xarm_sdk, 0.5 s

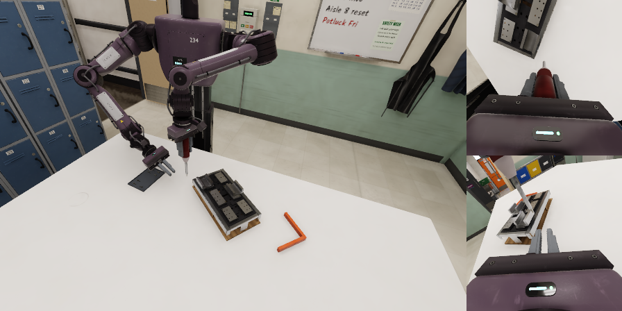R 460 -11 100, 48 82 -30, 78 -56 -28, 10. L 486 68 245, 1 0 -100, 83 -55 0, 33. Base. Camera 1137 272 753, -79 -2 -61, -9 99 9
right.set_servo_cartesian([459.7, -10.5, 100.0, -137.1, -65.5, 14.0])
right.set_gripper_position(80)
left.set_servo_cartesian([485.8, 68.5, 245.3, 179.8, -0.4, 56.6])
left.set_gripper_position(255)
base.move(0.0, 0.0, 0.0)

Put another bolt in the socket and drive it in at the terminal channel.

right.set_servo_cartesian([441.6, -42.8, 84.0, -132.0, -26.9, -8.7])
left.set_servo_cartesian([482.6, 182.9, 250.7, 179.8, -0.2, 30.9])
left.set_gripper_position(181)
base.move(-0.2, -0.1, 0.0)
